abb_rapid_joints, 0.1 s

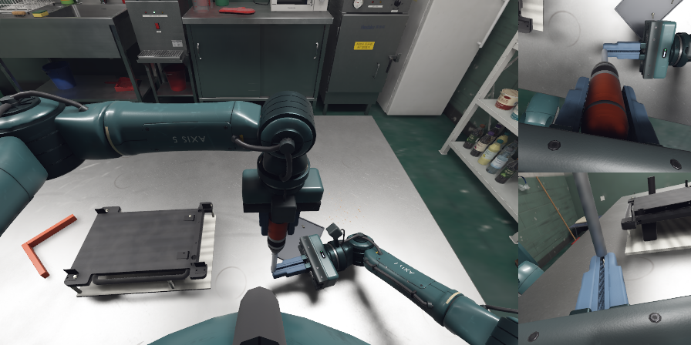R joints 24 28 -52 66 -44 77 -115, 361 -40 832, -25 97 0, 97 25 0, 3. L joints 85 11 -86 105 -94 94 96, 357 -32 1013, 1 0 -100, 3 -100 0, 34. Torso joints 449. Base. Head 0 44. Camera 112 0 1380, 72 0 -69, 0 -100 0
T_ROB_R: MoveAbsJ [23.9,28.1,-52.4,65.7,-43.8,76.6,-115.4], vmax, fine, tool0;
T_ROB_R: g_MoveTo 2.6;
T_ROB_L: MoveAbsJ [85.3,11.0,-85.9,105.4,-93.9,94.2,96.0], vmax, fine, tool0;
T_ROB_L: g_MoveTo 34.1;
Set_torso [448.6];
Set_base [0.0,0.0,0.0];
Set_head [0.1,43.9];

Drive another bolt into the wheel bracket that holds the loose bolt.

T_ROB_R: MoveAbsJ [23.9,28.1,-52.3,66.0,-43.6,76.6,-115.3], vmax, fine, tool0;
T_ROB_R: g_MoveTo 4.3;
T_ROB_L: MoveAbsJ [84.9,11.2,-86.1,105.3,-93.9,93.9,95.7], vmax, fine, tool0;
T_ROB_L: g_MoveTo 24.1;
Set_base [0.0,0.2,0.0];
